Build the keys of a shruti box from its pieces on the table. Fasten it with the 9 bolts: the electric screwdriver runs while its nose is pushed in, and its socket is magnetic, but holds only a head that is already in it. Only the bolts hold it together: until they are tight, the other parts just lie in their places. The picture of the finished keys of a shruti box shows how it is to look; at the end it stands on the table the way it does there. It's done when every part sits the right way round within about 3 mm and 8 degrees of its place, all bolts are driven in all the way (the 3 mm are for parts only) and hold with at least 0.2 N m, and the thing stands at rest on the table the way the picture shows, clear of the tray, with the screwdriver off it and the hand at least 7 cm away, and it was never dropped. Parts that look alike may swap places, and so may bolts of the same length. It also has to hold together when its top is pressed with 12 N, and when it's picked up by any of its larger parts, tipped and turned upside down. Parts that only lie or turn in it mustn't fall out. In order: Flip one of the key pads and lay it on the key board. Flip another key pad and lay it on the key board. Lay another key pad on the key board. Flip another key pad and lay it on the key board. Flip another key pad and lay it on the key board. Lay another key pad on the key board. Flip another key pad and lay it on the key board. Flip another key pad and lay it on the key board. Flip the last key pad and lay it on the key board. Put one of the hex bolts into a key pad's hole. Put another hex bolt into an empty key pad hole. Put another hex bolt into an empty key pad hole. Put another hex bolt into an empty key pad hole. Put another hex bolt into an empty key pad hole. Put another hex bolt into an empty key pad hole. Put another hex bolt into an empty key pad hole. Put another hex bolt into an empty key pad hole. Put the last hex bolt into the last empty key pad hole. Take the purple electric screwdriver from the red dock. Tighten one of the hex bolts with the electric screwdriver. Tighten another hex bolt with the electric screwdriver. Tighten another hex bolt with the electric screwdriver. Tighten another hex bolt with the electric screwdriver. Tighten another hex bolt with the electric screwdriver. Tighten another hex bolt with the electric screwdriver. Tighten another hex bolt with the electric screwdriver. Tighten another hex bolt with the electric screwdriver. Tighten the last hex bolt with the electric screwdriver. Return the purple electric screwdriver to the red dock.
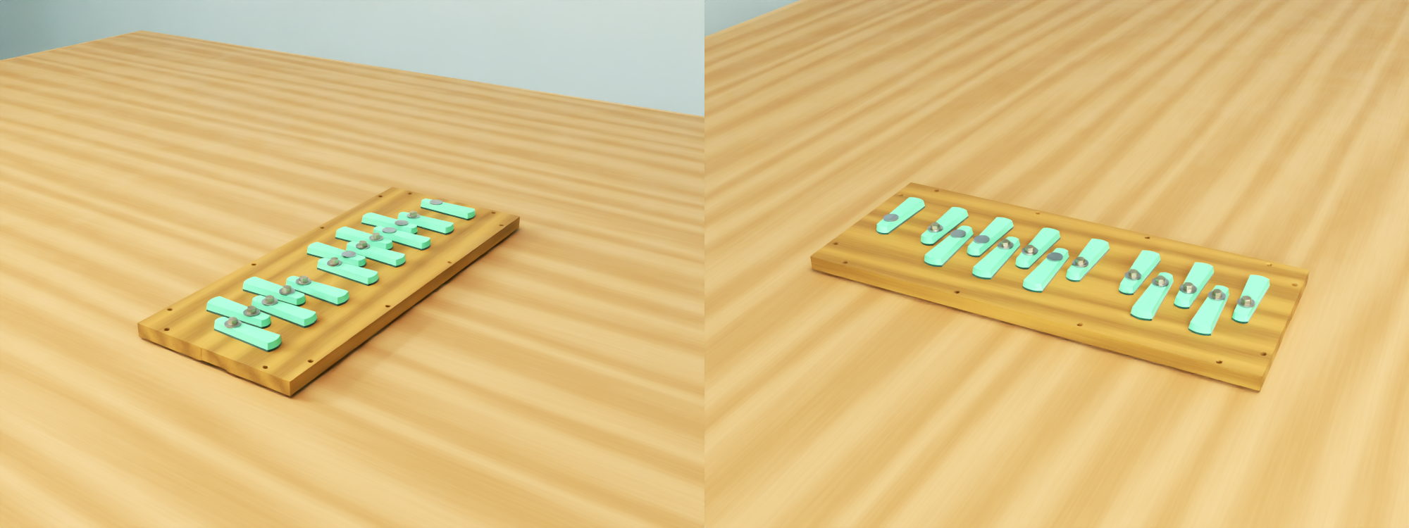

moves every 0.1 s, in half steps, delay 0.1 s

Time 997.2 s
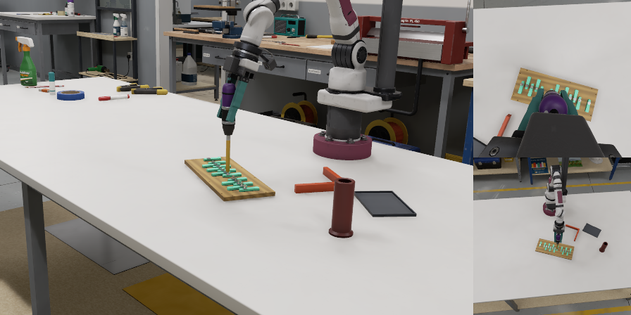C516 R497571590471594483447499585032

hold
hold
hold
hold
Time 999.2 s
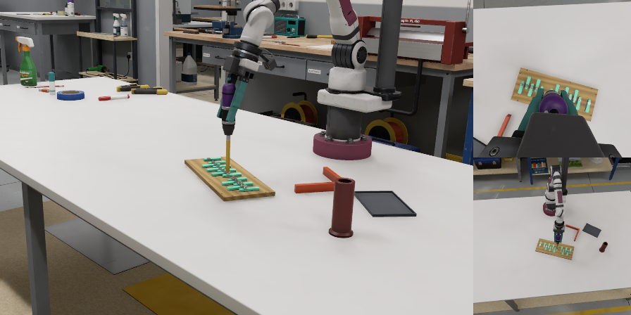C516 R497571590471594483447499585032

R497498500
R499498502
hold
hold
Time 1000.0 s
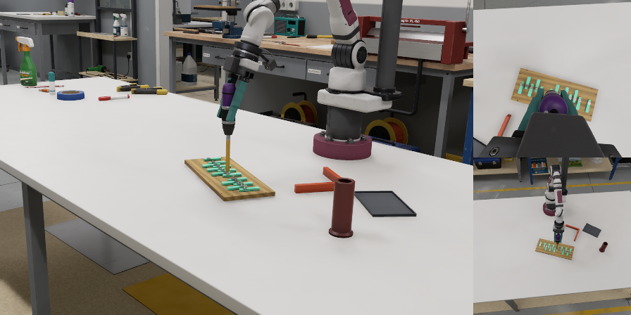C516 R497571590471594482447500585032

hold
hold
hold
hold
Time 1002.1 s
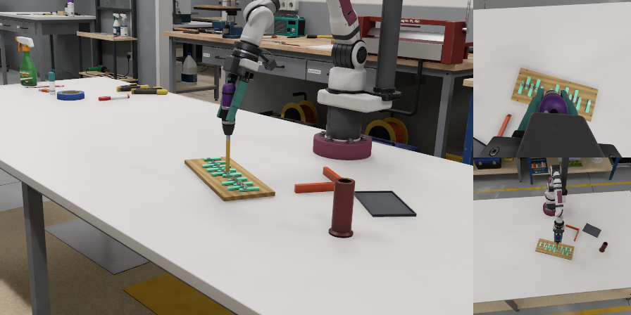C516 R497571590471594482447500585032

hold
hold
hold
hold
hold
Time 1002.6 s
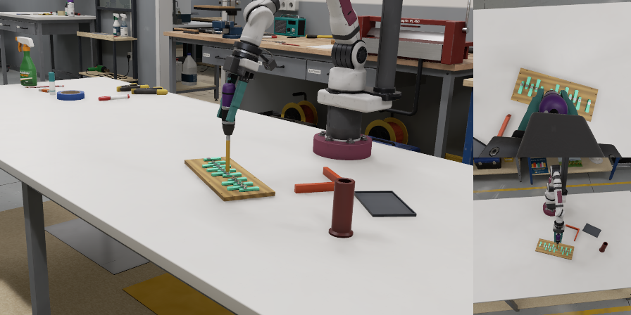C516 R497571590471594482447500585032

hold
hold
hold
hold
hold
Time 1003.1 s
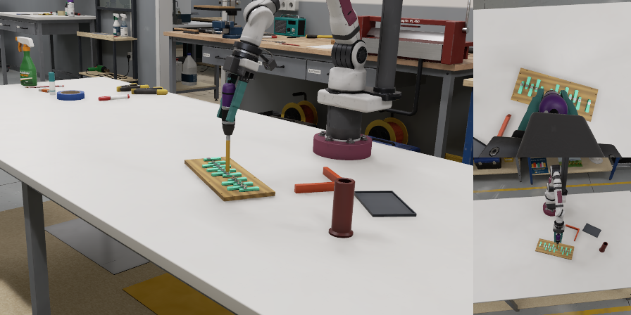C516 R497571590471594482447500585032

hold
hold
hold
hold
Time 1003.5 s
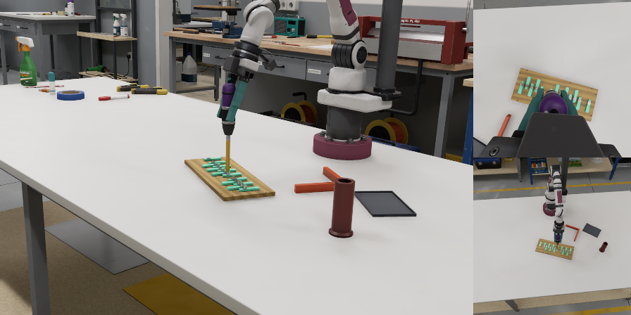C516 R497571590471594482447500585032

hold
hold
hold
hold
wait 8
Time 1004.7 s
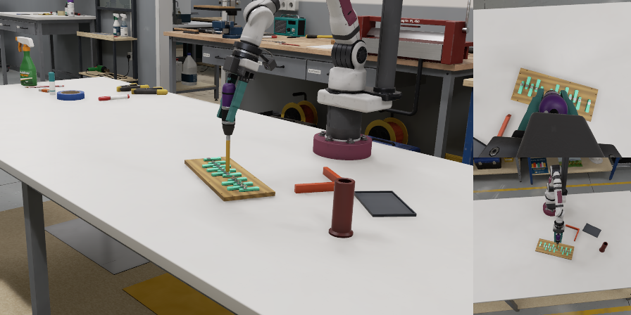C516 R497571590471594482447500585032

hold
hold
hold
hold
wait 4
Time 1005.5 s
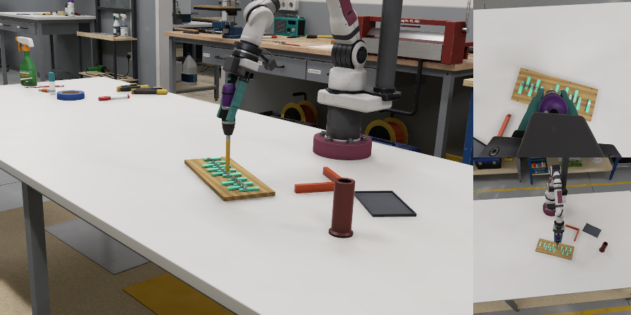C516 R497571590471594482447500585032

hold
hold
hold
hold
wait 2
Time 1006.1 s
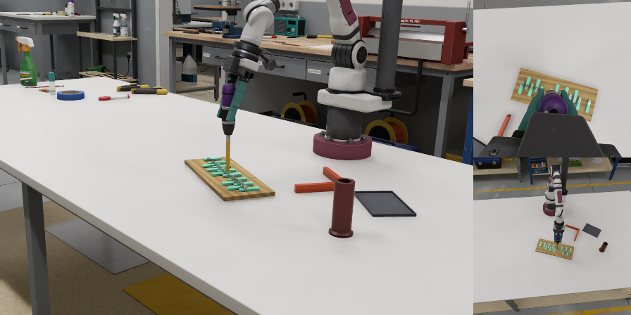C516 R497571590471594482447500585032

R499500502
hold
R499498502
hold
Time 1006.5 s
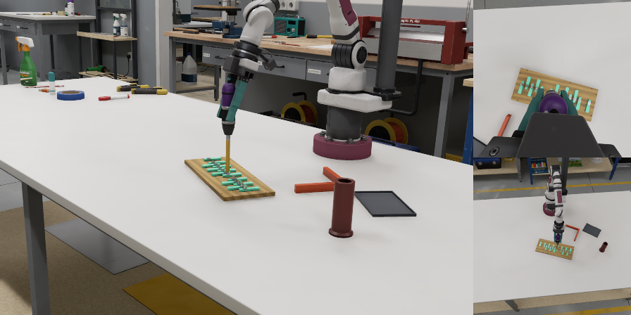C516 R497571590471594482447500585032

R500498500
R502498501
hold
hold
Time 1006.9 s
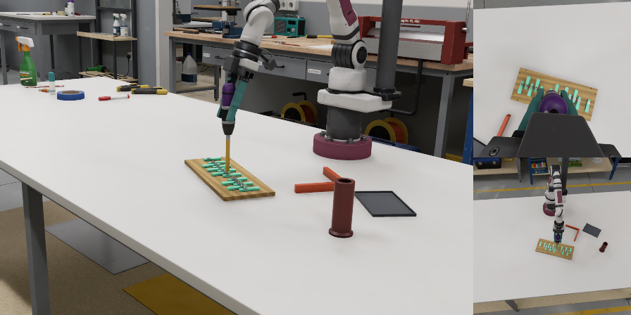C516 R497571591471594482447499585032

hold
hold
hold
hold
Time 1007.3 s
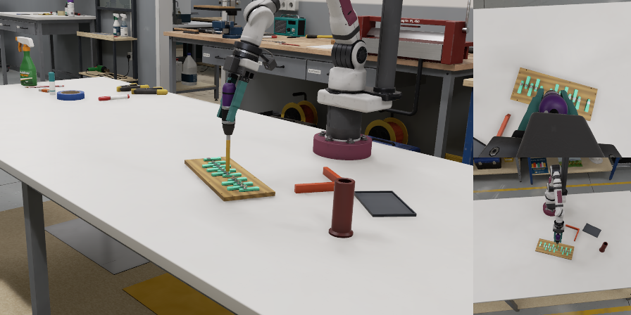C516 R497571591471594482447499585032

hold
hold
hold
hold
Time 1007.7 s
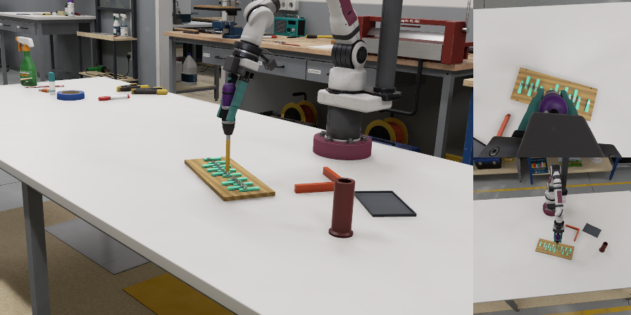C516 R497571591471594482447499585032

hold
hold
hold
hold
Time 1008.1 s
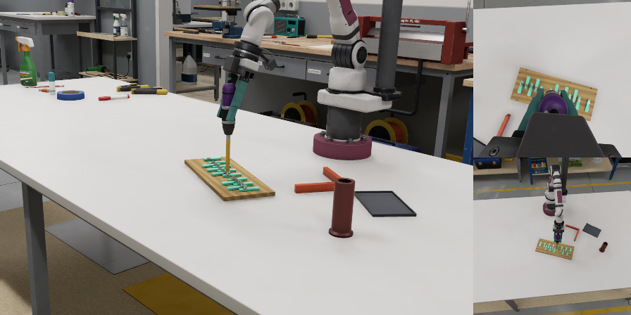C516 R497571591471594482447499585032

hold
hold
hold
hold
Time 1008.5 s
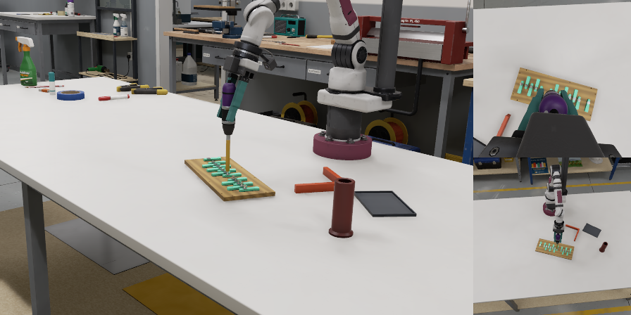C516 R497571591471594482447499585032

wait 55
R500500500
hold
R501500498
hold
hold
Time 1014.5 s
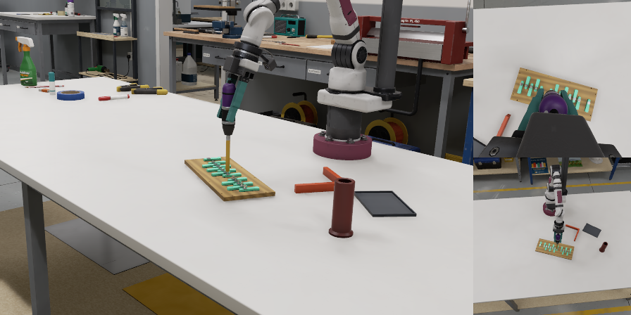C516 R497571591471594482447499585032

hold
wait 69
R502500501
hold
hold
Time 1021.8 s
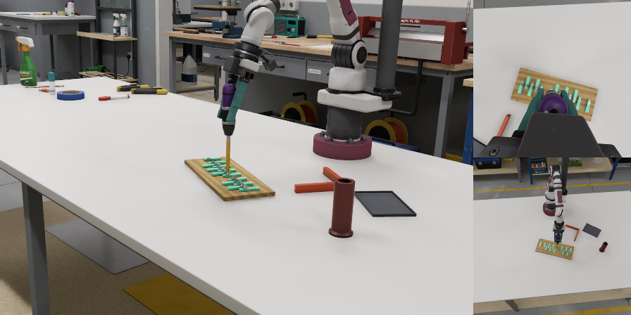C516 R498572591471594482447499585032

hold
R500500500
hold
hold
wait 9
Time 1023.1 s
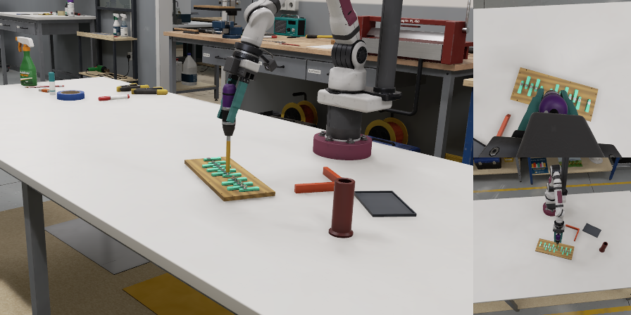C516 R498572591471594482447499585032

hold
hold
hold
hold
R500502503
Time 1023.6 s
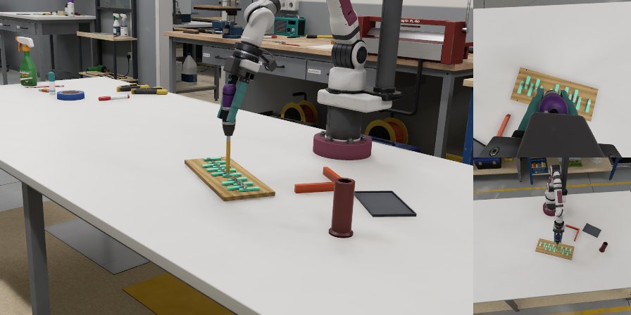C516 R498572591471594482447499585032

R500506503
R502508501
R502510501
R502510501
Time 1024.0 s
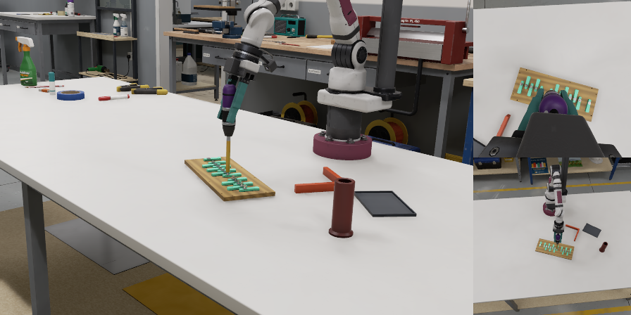C516 R498572591471594482447500585032

R500510500
hold
hold
hold
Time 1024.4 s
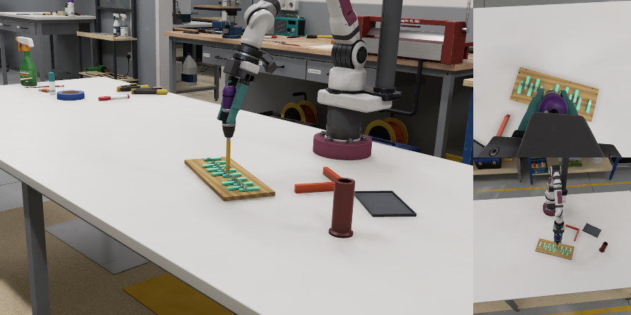C516 R498573591471594482447500585032

hold
R501508498
hold
R500508500
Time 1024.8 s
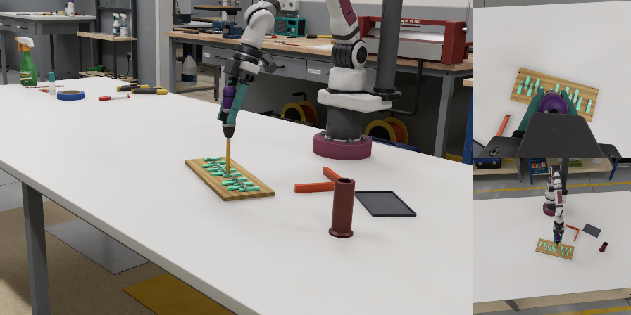C516 R498573591470594482447499585032

hold
R500510500
hold
hold
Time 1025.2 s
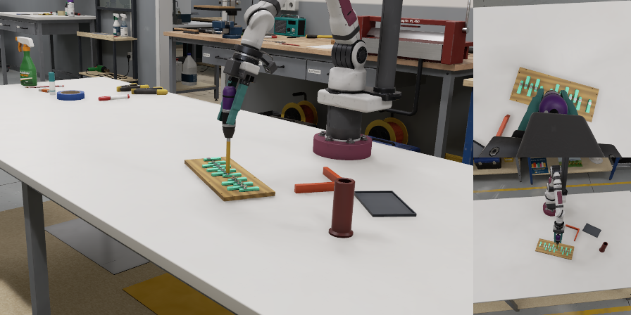C516 R498573590471594482447499585032

hold
hold
hold
R499508502
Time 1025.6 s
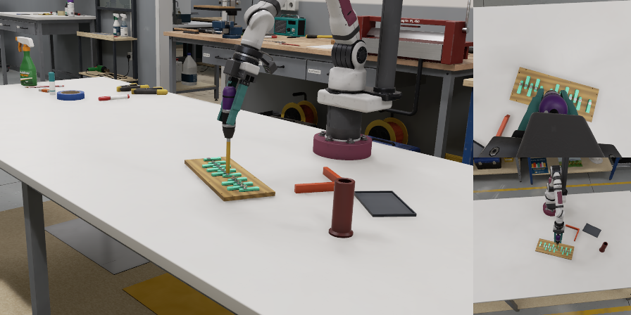C516 R498573590471594482447499585032

hold
hold
R500508500
hold
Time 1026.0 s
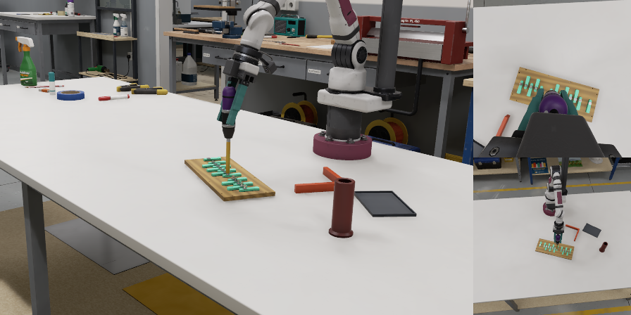C516 R498573591471594482447500585032

hold
R502508501
hold
hold
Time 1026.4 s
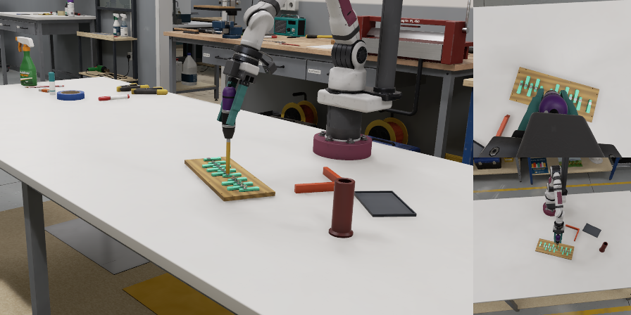C516 R498573591471594482447500585032

R500508500
hold
hold
hold
